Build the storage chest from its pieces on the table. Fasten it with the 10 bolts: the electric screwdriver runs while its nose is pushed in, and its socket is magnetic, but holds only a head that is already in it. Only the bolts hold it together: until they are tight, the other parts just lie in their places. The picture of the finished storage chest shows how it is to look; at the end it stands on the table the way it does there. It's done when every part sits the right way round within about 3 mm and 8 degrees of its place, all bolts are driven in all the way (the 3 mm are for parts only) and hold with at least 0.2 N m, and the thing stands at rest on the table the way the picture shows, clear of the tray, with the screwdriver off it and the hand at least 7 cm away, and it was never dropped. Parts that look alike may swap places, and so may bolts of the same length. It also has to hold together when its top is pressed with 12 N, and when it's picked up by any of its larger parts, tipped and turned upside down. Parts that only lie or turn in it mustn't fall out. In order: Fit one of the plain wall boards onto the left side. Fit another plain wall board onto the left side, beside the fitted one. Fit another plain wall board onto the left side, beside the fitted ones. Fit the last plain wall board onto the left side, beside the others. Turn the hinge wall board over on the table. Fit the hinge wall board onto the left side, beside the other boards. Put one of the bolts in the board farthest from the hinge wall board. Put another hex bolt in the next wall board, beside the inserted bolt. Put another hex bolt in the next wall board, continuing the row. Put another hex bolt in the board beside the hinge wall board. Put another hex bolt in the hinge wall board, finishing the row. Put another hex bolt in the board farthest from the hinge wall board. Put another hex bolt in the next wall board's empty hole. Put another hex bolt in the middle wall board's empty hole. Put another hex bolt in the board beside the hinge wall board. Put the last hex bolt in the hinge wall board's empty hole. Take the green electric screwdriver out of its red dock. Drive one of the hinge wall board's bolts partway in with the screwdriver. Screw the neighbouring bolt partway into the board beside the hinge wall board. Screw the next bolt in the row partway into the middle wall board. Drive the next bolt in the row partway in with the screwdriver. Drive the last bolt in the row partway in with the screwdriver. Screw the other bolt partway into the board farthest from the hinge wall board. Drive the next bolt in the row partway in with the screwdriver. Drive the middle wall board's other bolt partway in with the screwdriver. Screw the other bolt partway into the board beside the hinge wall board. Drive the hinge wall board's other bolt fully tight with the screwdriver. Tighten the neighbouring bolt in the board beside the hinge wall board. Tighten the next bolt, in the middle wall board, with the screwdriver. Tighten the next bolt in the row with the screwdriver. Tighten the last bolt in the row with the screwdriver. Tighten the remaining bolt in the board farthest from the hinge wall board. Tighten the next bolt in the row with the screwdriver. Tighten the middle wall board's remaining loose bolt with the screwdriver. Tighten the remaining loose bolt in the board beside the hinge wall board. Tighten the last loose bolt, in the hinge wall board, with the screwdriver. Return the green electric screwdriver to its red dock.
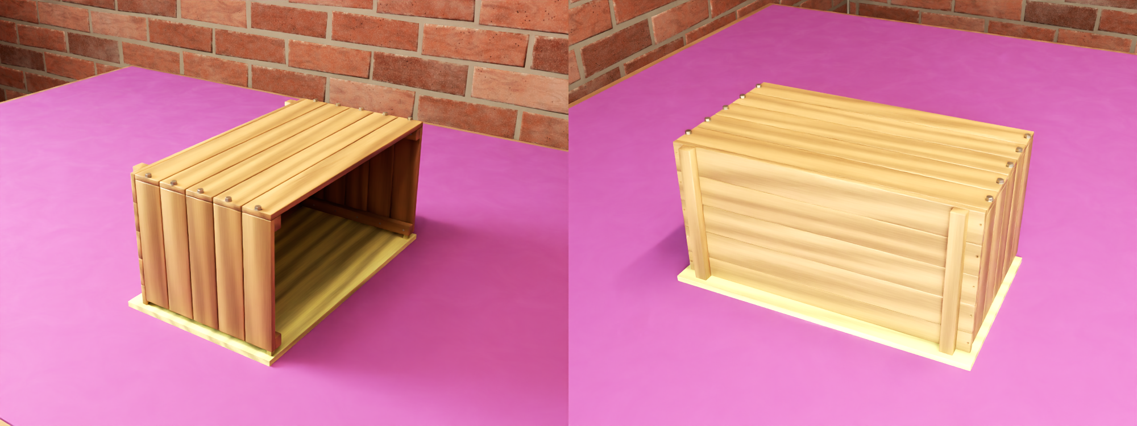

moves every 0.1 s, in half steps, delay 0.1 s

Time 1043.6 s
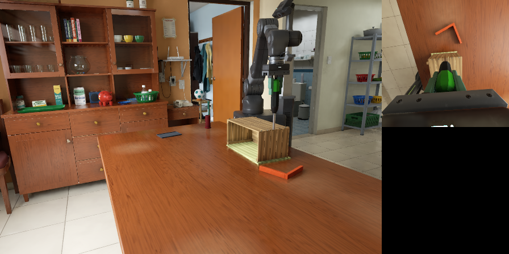C513 R598535531501600500406500466033e612453620

hold
hold
hold
hold
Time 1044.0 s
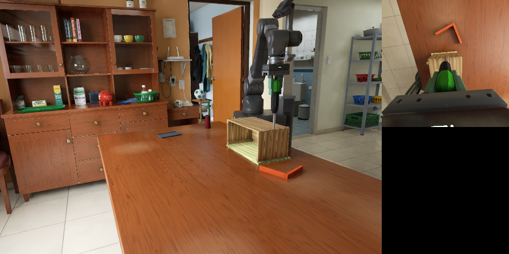C513 R598535531500600500406500466033e612453620

hold
hold
hold
hold
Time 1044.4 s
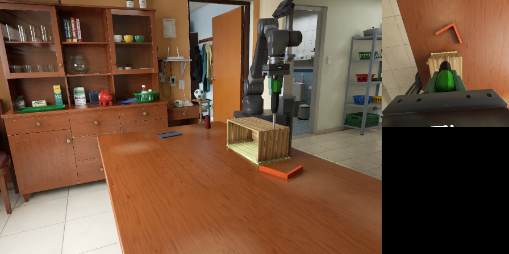C513 R598535531500600500406500466033e612453620

hold
hold
hold
hold
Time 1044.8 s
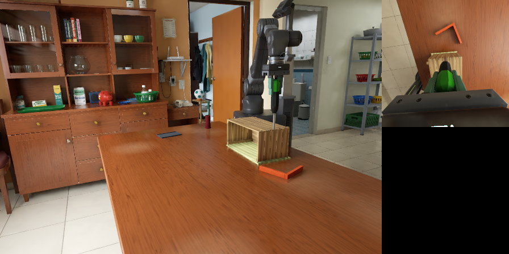C513 R598535531500600500406500466033e612453620

hold
hold
R500502503
R500496503
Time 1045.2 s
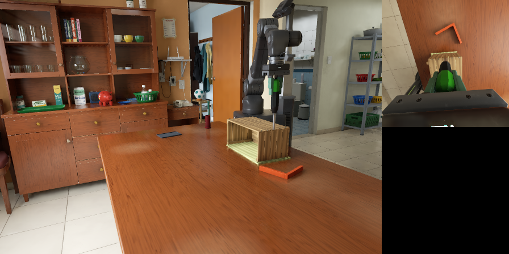C513 R598535531500600500406500466033e612453620

R500496503500496500500
R500498503501492499500
R500492503
R500486506500498500500
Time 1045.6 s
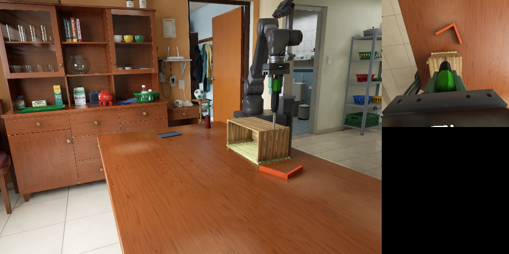C513 R598534531500600500407500463033e612453620

R500484506500502500500
R499486504500508500500
R499494501
R499496501500502500500
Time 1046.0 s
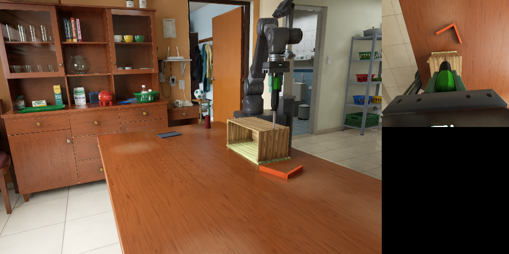C513 R598533531500600500406500466033e612452621

hold
hold
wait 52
R504494504
R513492507
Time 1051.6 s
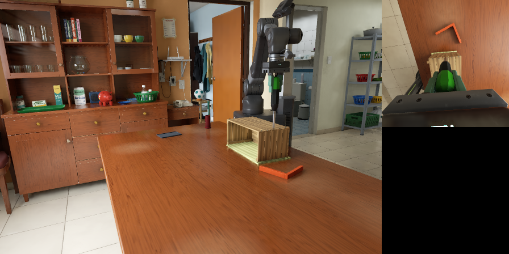C513 R598533531500600500406500466033e612452621

R523488511
R531486514
R530488513
R521496510
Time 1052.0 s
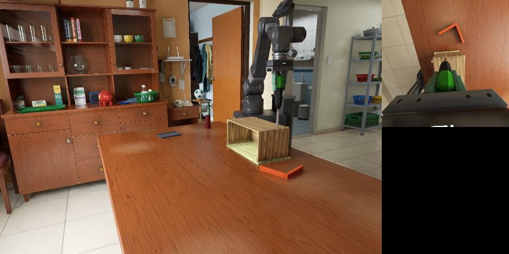C513 R605531534500600500406500466033e615450623

R509502506
R503506503
R501508501
R500508500
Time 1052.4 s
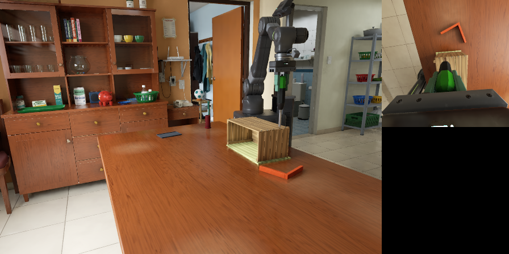C513 R606533534500600500406500466033e615450624

R499504501
hold
R499500504
hold
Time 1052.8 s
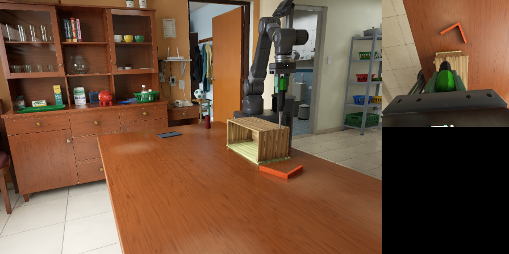C513 R606534534500600500406500466033e615451623

hold
hold
hold
R500500503
hold
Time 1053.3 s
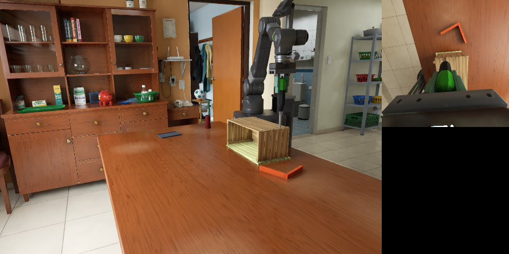C513 R606534534500600499406500466033e615451623

R499500501
R499502501
hold
hold
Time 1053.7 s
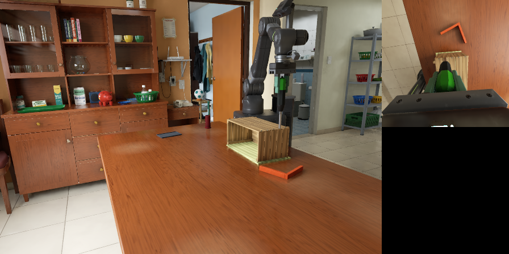C513 R606534534500600500406500466033e615451623

R500504503
R500506503
R500508503
R497508503
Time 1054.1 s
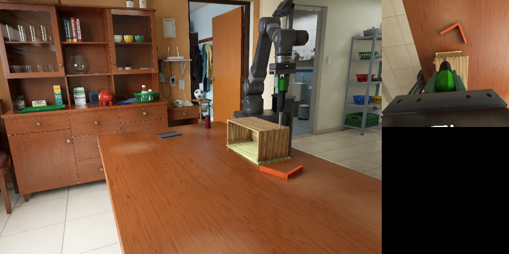C513 R606535534500600499406500466033e616451623

R497508503
hold
hold
R499506501
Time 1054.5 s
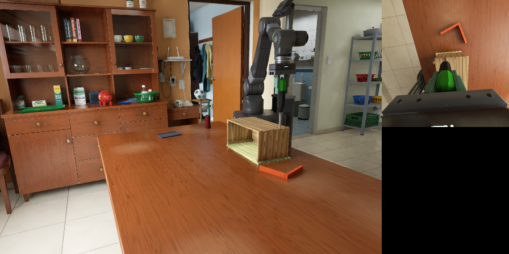C513 R606535534500600499406500466033e615451623

hold
hold
hold
R500508503
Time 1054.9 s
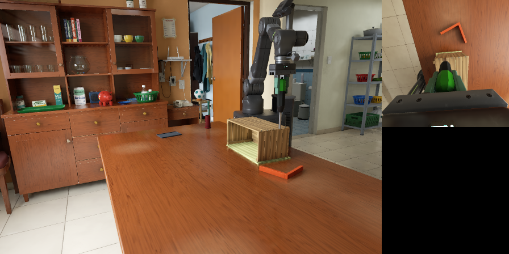C513 R606535534500600500406500466033e615451623

hold
hold
hold
hold
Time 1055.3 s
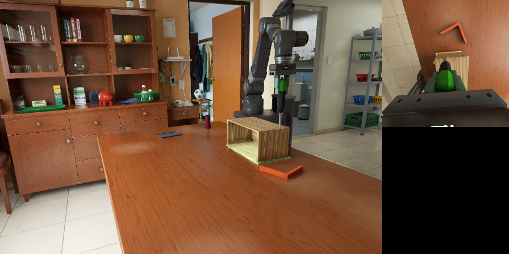C513 R606535534500600500406500466033e615451623

hold
hold
hold
hold
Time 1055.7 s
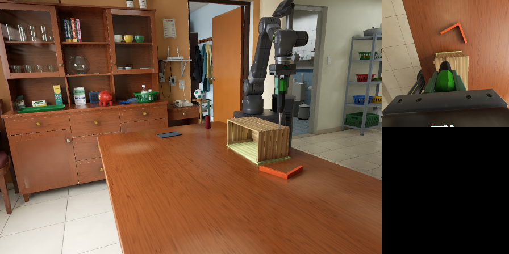C513 R606535534500600500406500465033e616451623

hold
hold
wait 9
R497500503
R499494504
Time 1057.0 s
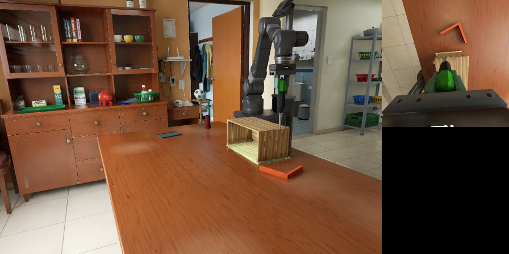C513 R606535534500600500406500466033e615451623

R499496504501496499500
R499498504501492499500
R499492504
R499484504
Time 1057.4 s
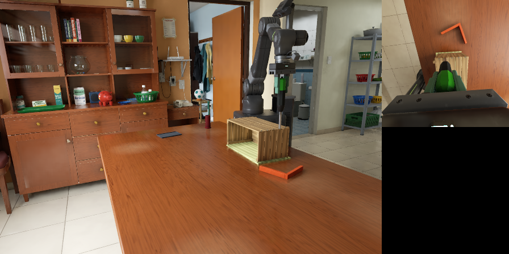C513 R606534534501600499407500462033e615451623

R499482504501504501500
R499486501501508501500
hold
hold
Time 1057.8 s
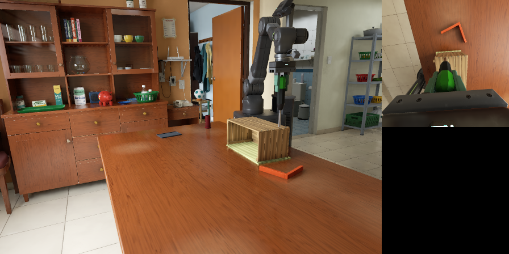C513 R606532534500600501406500466033e615451623

hold
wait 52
R506494506
R514492508
R524488510
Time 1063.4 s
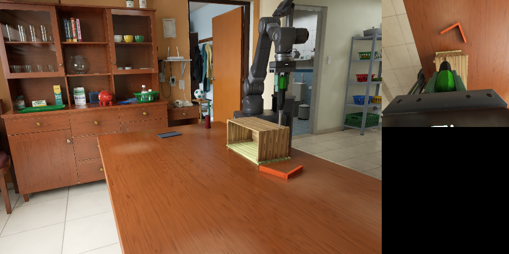C513 R607532534500600500406500466033e616450624

R531486511
R528490511
R518498510
R509504506
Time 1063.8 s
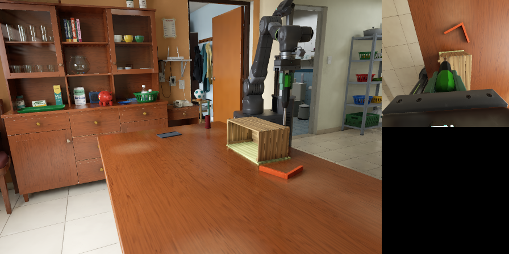C513 R613531536500600500406500466033e618449626

R503508503
R500510503
R500508503
R500504503
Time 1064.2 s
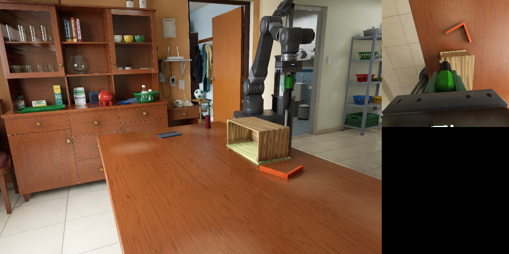C513 R614533536500600500406500466033e619449625

hold
R497500503
hold
R499498501
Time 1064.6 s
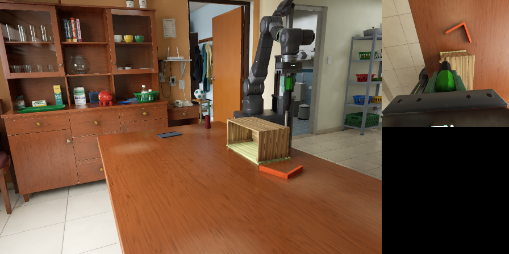C513 R614534536500600500406500466033e618449625

R500498503
hold
R500500503
hold
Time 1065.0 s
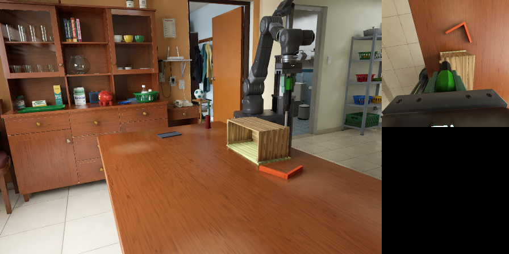C513 R614534536500600500406500466033e619449625

R499500504
hold
R499502504
R499502501
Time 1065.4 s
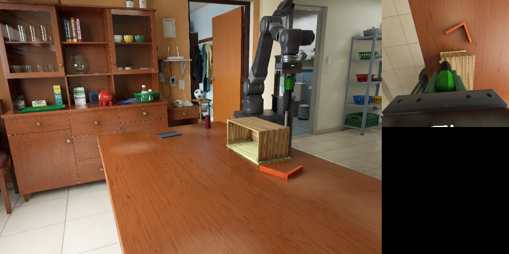C513 R614534536500600500406500466033e619449626

R499502501
R499504501
R500508503
R500510503
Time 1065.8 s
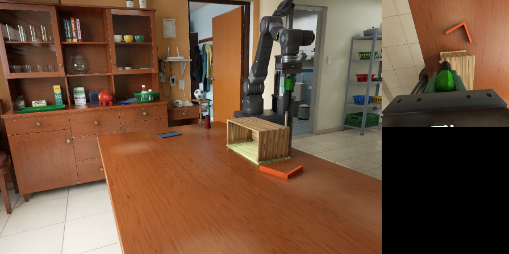C513 R614535536500600500406500466033e619449625

hold
hold
hold
hold
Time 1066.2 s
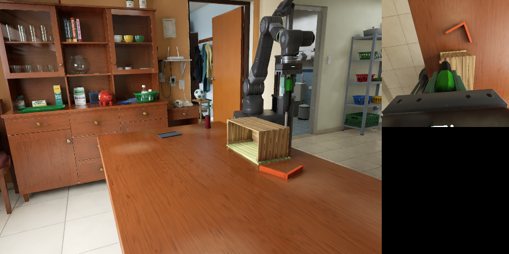C513 R614535536500600500406500466033e619450625

R497506503
hold
R500506503
hold
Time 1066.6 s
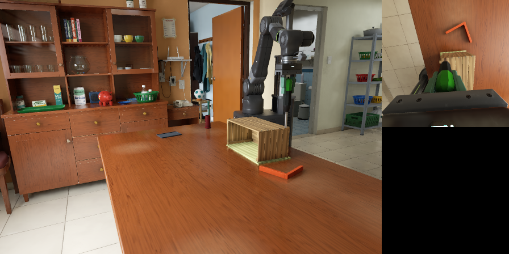C513 R614535536500600500406500466033e619450625

R499506501
hold
hold
hold
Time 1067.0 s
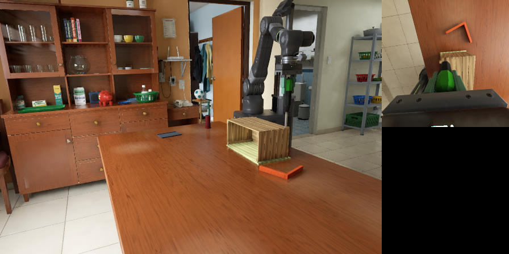C513 R614535536500600500406500465033e619450625

hold
hold
hold
hold
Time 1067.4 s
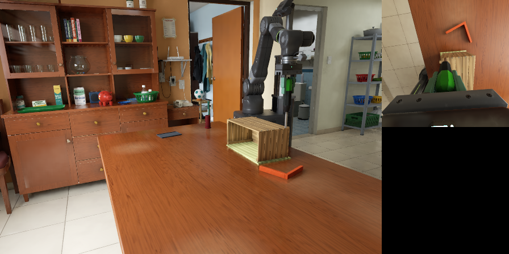C513 R614535536500600500406500466033e619450625

hold
hold
hold
hold
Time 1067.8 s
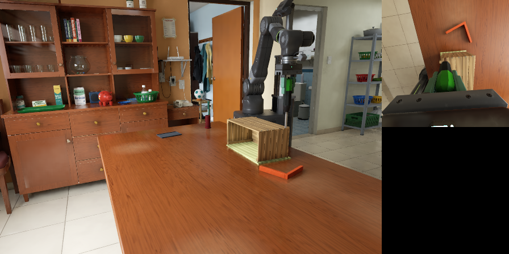C513 R614535536500600500406500466032e619450625

hold
hold
hold
hold
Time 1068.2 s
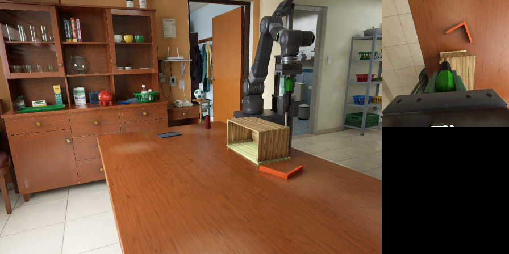C513 R614535536500600500406500466033e619450625

hold
hold
R499502501
R499500501
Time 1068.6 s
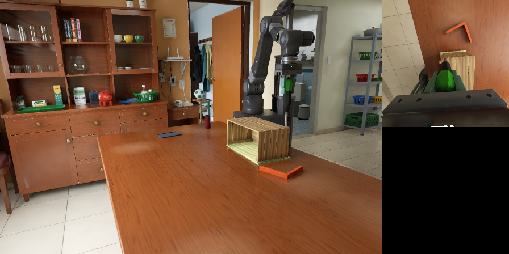C513 R614535536500600500406500466033e619450625

R500496503
R500498503499494499500
R499496501499492499500
R499488501
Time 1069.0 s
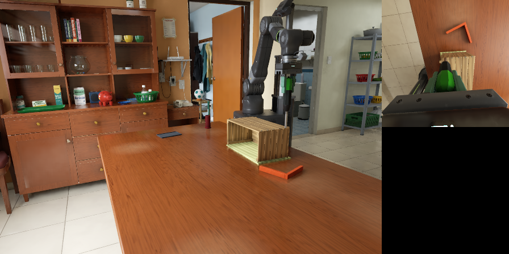C513 R614534536500600500407500463032e619450625

R499484501
R500484503500506500500
R499490504500508500500
hold
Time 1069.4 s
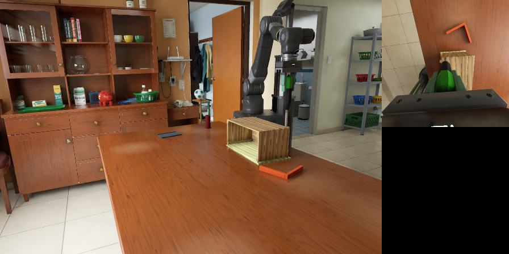C513 R614533536500600500406500465033e619449626

hold
hold
hold
hold
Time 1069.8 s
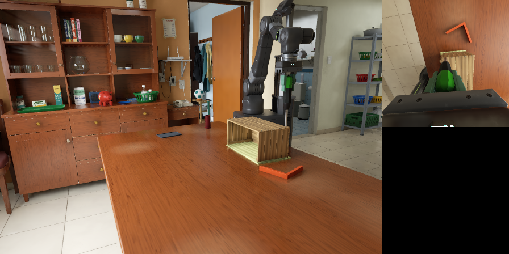C513 R614533536500600500406501466033e618449626

hold
hold
hold
hold
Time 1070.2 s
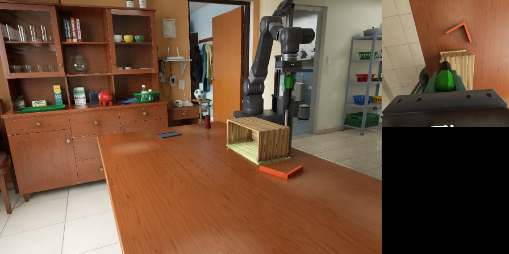C513 R614533536500600500406501466033e618449626

hold
hold
hold
hold
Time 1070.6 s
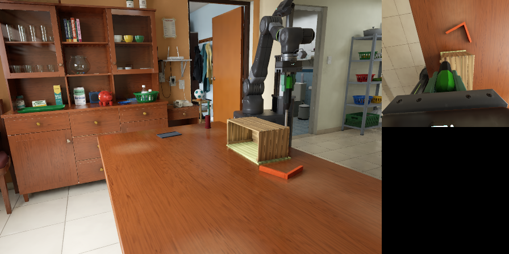C513 R614533536500600500406501466033e618449626

hold
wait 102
R497494503
R494490509
R489484517
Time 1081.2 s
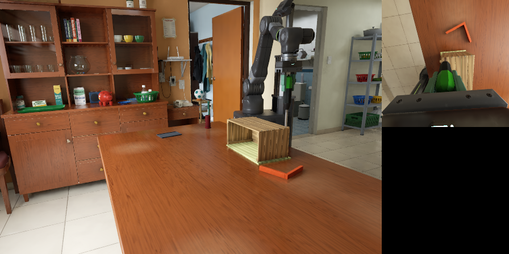C513 R613532537500600500406501466033e618449626

R479476535
R469472554
R461472574
R456476586
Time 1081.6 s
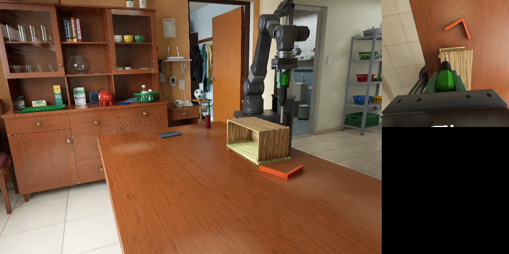C513 R608528545500600500406501466033e615443637

R455480593
R458486596
R461488596
R466492599
